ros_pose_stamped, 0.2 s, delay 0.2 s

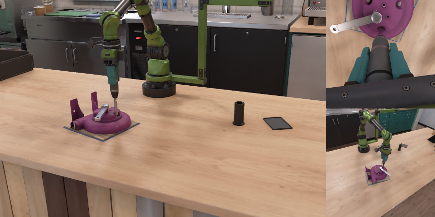R 465 41 202, 0 0 -100, -97 -25 0, 33. Camera 1647 825 614, -84 -41 -36, -43 90 -2
pose: {position: {x: 0.4647, y: 0.0413, z: 0.2024}, orientation: {x: -0.790, y: 0.613, z: 0.001, w: 0.001}}
gripper: {position: 0.0327}

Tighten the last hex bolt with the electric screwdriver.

pose: {position: {x: 0.4637, y: 0.0413, z: 0.1983}, orientation: {x: -0.790, y: 0.613, z: 0.002, w: 0.001}}
gripper: {position: 0.0000}
